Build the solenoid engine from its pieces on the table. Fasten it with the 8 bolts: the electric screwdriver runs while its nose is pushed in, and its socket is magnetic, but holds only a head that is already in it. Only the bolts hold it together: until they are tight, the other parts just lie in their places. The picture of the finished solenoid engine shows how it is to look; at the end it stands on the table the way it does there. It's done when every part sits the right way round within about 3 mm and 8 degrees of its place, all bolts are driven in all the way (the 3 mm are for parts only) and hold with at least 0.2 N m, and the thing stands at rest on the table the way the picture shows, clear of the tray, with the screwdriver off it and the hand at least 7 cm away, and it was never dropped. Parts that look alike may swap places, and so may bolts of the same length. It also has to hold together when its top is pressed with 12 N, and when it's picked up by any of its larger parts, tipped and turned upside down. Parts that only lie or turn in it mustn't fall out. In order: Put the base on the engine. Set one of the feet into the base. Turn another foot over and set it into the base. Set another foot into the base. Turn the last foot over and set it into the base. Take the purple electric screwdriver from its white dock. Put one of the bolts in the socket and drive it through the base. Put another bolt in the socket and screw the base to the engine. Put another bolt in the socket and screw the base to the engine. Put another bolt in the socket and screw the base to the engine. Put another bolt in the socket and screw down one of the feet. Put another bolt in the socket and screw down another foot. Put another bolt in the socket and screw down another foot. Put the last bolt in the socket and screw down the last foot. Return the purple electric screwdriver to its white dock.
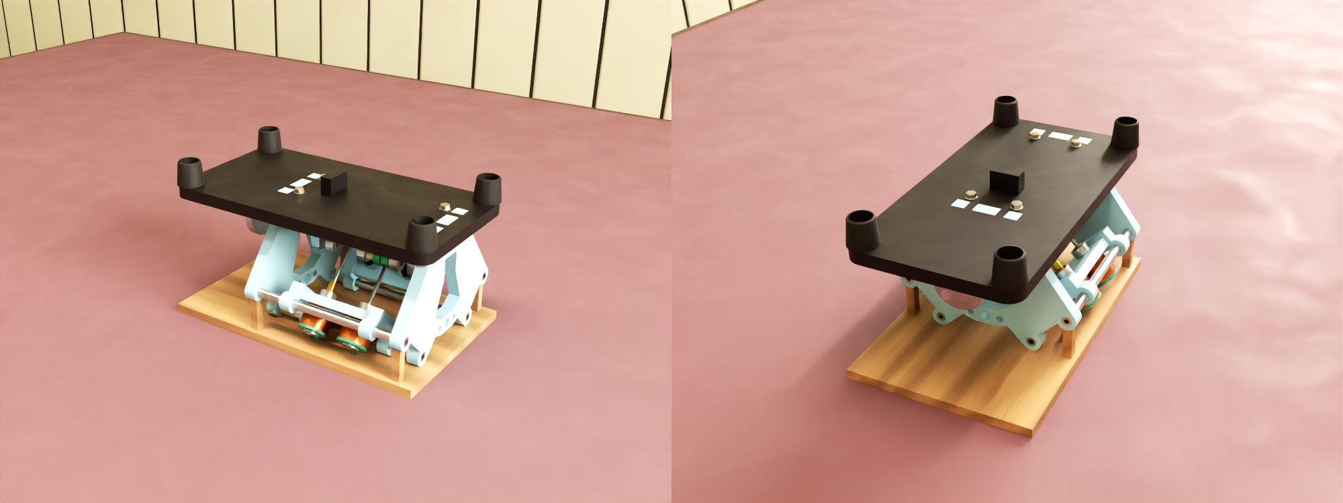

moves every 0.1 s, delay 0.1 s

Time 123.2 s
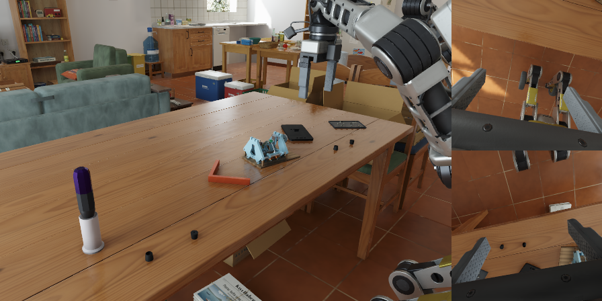C522 R640552516501600499430500429110e696531549 L562550466500600500570500571110e579516399

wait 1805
R500501501500500500460
R500503506500502500460
R501506513500503500460e510500501
R501509522500505500460e518498500
R502512530500508500460e522497500
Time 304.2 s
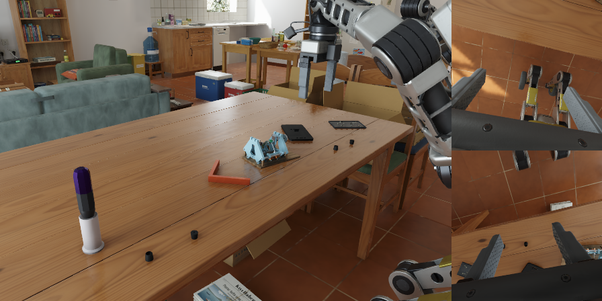C522 R640554519501600499428500430070e698532549 L562550466500600500570500571110e579516399

R502515538500510500500e524498500
R502517543500511500500e522500500
R503518545500512500500
R503518543501512500500
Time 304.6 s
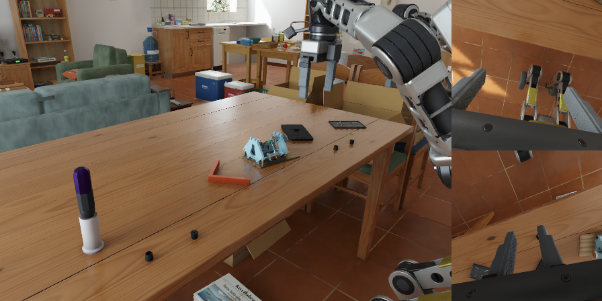C522 R641560535501600499419500441030e707531549 L562550466500600500570500571110e579516399

R503516538501510500500
R502513531500508500500e506507504
R501509521500505500500
R500505513501503500500
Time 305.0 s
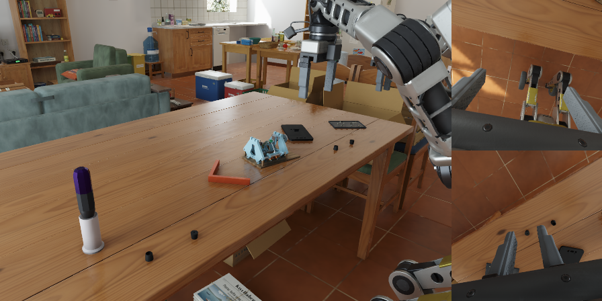C522 R642567552501600499411500454030e710536552 L562550466500600500570500571110e579516399

hold
hold
R500500500
hold
hold
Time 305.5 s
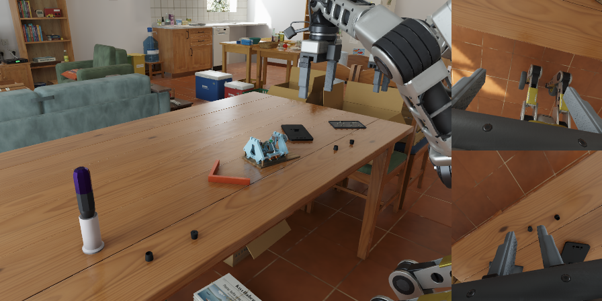C522 R642569555501600499410501457030e711536552 L562550466500600500570500571110e579516399

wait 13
R500498500 L500499500
R500494500 L500495500e500495500
R500489500e501489500 L500489500e500489500
R500484500e501484500 L500483500e500483500
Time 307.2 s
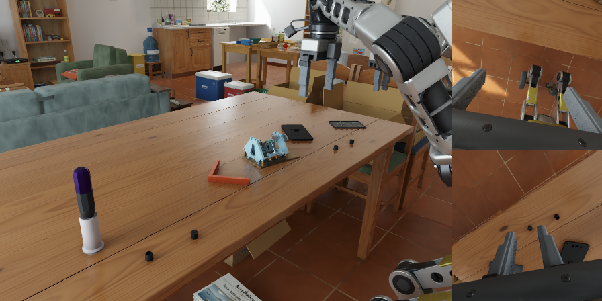C522 R642567555501600499410501457030e711536552 L562548466500600500570500571110e579515399

R500480500e501479500 L500479500e500479500
R500475500e501475500 L500475500e500474500
R500471500e501471501 L500472500e499470499
R500468500e501467501 L500468500e498466499
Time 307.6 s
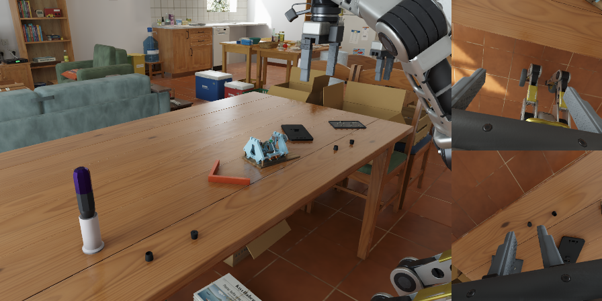C522 R642557555501600499410500456030e711527552 L562538466500600500570500571110e580506399

R500466500e501464503 L500466500e497462498
R500465500e502462505 L500465500e495458497
R500465500e502461507 L500465500e493455495
R500466500e503460510 L500465501e490452494
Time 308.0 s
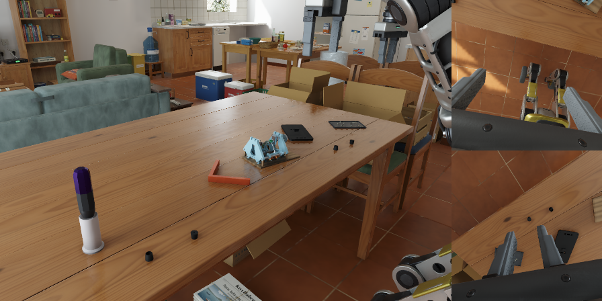C522 R642542555501600499410500456030e710513550 L562523466499600501570500571110e582494400

R500467500e503460512 L500467501e488450493
R500470500e504460514 L500470501e488448491
R499474500e505463516 L499473501e488447491
R499478500e505466518 L499477501e488448490
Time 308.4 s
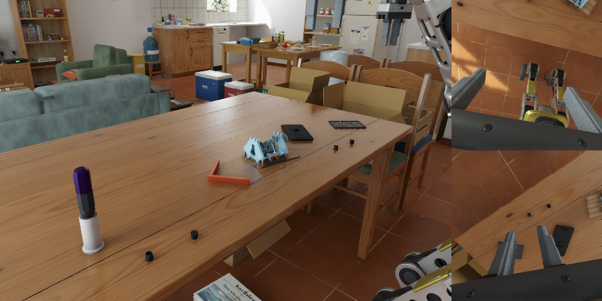C522 R642528555501600499410500457030e710500548 L562509466499600502570499571110e582484401

R500482500e505471518 L499483501e489451490
R500488500e505477518 L500488501e489457490
R500494500e505483517 L500493501e488466491
R500498500500501500500e504489514 Le487477492
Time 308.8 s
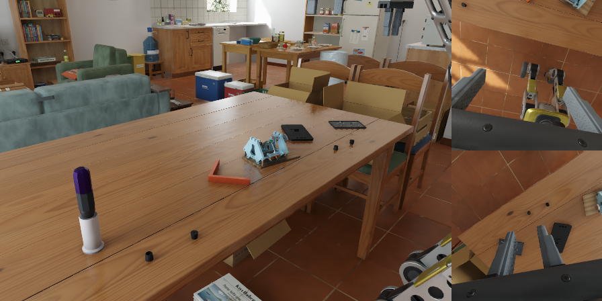C522 R642521555501600499410500456030e710491549 L562502466499600501570500571110e583474401

Re503494511 L499500501e489485494
hold
hold
hold
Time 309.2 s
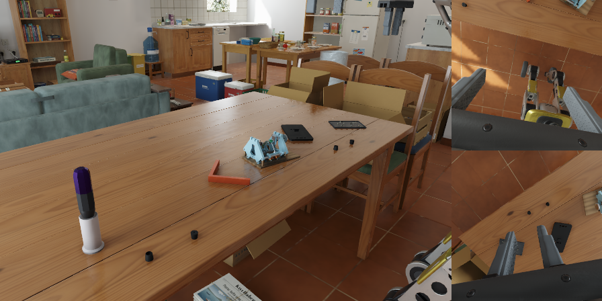C522 R642521555501600499410500457030e711489552 L562502466499600500570500571110e580468399

hold
R499499500 B498500503
R495499499500499500500 L500499496500499500500 B491500513
R488499496500497500500 L498499487500497500500 B481500529
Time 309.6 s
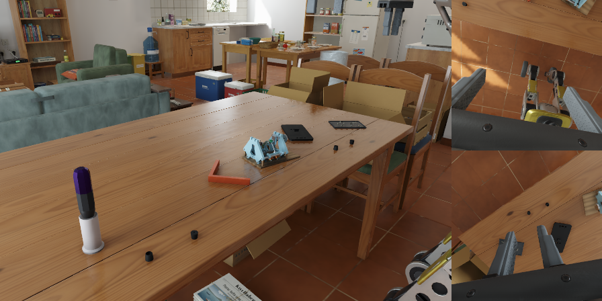C522 R642521555501600499410500456030e711489552 L562502465500600500569500572110e580468398

R480499490500494500500 L496499476500495500500 B470499546
R475499487500493500500 L496499471501494500500 B462498558
R478499488500494500500 L498499474501494500500 B458497564
R485499491500496501500 L501499482500495500500 B457497565
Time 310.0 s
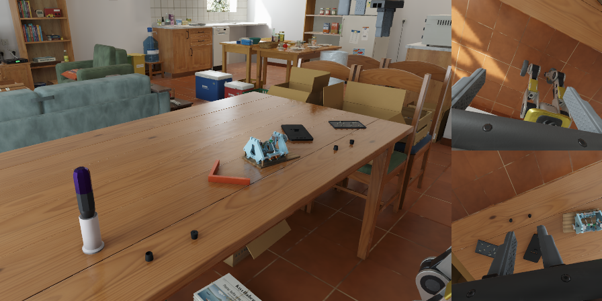C522 R627521535501600499422500437030e697488547 L569502429500600501552499586110e595470372

R493500496 L502499492 B460498560
R501500501 L500500502499500500500 B467499551
R508501508500502500500 L498500512499503500500 B477499537
R514501516500505500500 L496500522499505500500 B488499520
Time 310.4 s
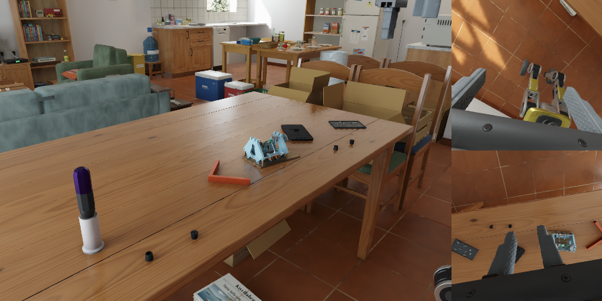C522 R622520512501600499436500423030e687487536 L586502398499600500534500594110e624471344

R519501520500506500500e522501510 L495500528500506500500 B500500510
R516501515500505500500 L496500522500505500500 B513500516
R502501503500501499500 L497501505500501500500 B526501532
R487501492500497499500 L499502488500497500500 B536501548
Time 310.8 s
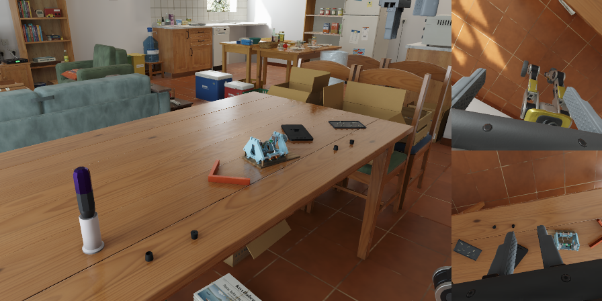C522 R623520516500600499434499425030e690488539 L585502402499600500536500593110e626468347

R481500485500495499500 L502502478500495499500 B544502559
R484500484500495500500 L506500479500495499500 B548503565
R489500488500496500500 L506499486500496500500 B548503565
R495500494 L503500494 B544503560
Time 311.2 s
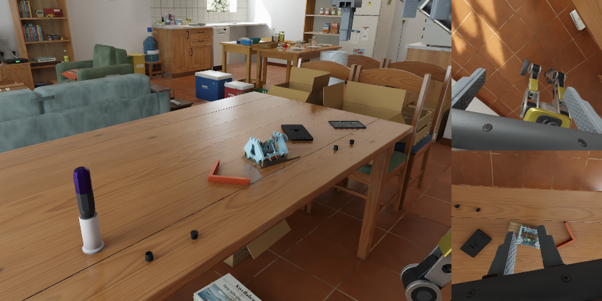C522 R583521500501600500455500411030e648487538 L574502380500600500512500599110e626470336

R502499502 L500500502500500500500 B536502550
R508499509500503501500 L496499509500503500500 B526501535
R513499517500505501500 L492499516500505500500 B513500518
R516499523500507500500 L489499523500506500500 B505500501
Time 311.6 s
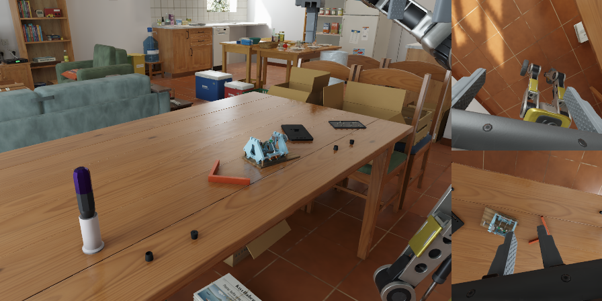C522 R560521490501600500466500406030e615487534 L565502370500600500500500600110e624470332

R518499525500507500500 L488499525500507501500 B506500487
R516500524500507500500 L488499524500507501500 B515500475
R513501521500506500500e519504514 L487501523500506500500e483500515 B524499463
R512501519500506499500 L488502521500506499500e478508510 B531499452
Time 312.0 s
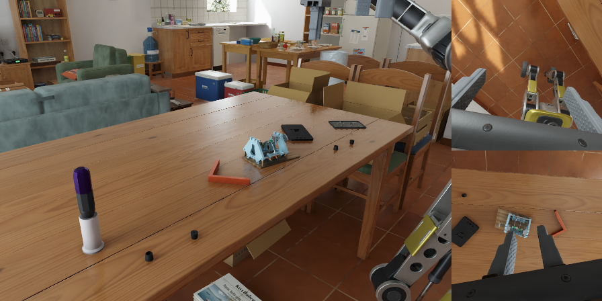C522 R567520505500600500452500412030e621490543 L554502386499600500515500599110e611467341

R514500516500505499500 L492501520500505500500e474514506 B537498443
R514500513500504500500 L494500517500504501500e475516506 B542498436
R511501511500504500500 L495500514500504500500e476518506 B545497430
R509501508500503499500 L497500512500503500500e477519508 B547497426
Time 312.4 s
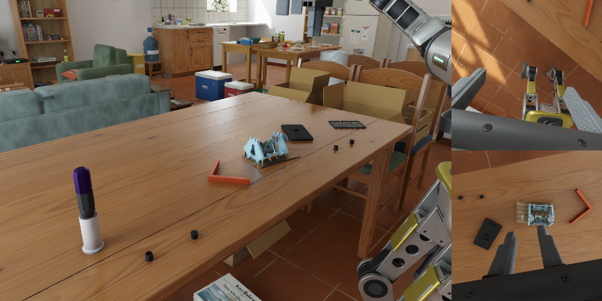C522 R573521530500600500431500427030e633492555 L529502418499600500539500592110e572472359

R508500505500503500500 L490519498493497497500e476523509 B549497424
R506500503 L488525491490495497500 B548497424
L493514495495497498500 B547496426
R501499500 L502499500 B544497431
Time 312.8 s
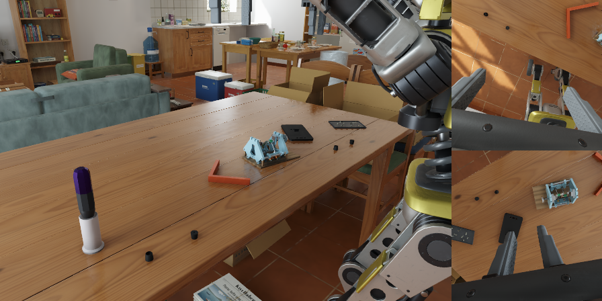C522 R580521554501600500415500448030e646493563 L505509454502600492557506582110e530481391

R497499499500499500500 L517474509510506502500e510487493 B540497437
R491500497500497500500 L514476503510505502500e518478485 B534498445
R489499496500496500500 L504490490504499501500e520478482 B528499455
R486499496500496500500 L496501484501496500500e517483481 B521500466
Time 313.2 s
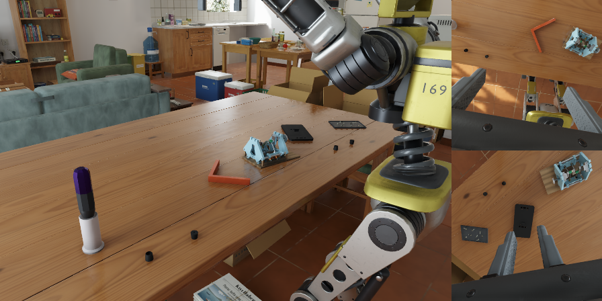C522 R586521570500600499408500462030e653492568 L500502486499600500574501567110e511476418

R482500495500496500500 L495500482501496500500e514487481 B514500478
R480500494500495500500 L496499480500495500500e510492481 B507500490
R481499495500495500500 L496499480500495500500e507495482
R484499496500496500500 L496500483500496500500
